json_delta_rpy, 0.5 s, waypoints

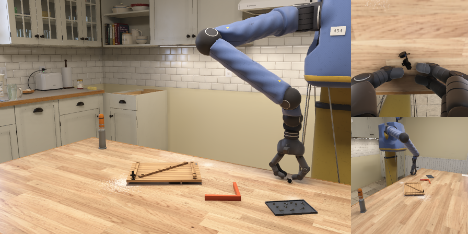R 494 -157 9, 0 0 -100, -8 -100 0, 24, tips 0 -24 159, 15 23 160, -15 23 160. Base. Camera 1839 131 523, -83 -53 -19, -54 84 0

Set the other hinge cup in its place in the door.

{"arm": {"position": {"x": -0.1, "y": 0.0, "z": -0.1}, "grip": 0.08, "thumb": {"thumb_x": 0.0, "thumb_y": 5.0, "thumb_z": 0.0}, "index": {"index_x": 0.0, "index_y": -6.2, "index_z": 0.0}, "middle": {"middle_x": 0.0, "middle_y": -6.6, "middle_z": 0.0}}}
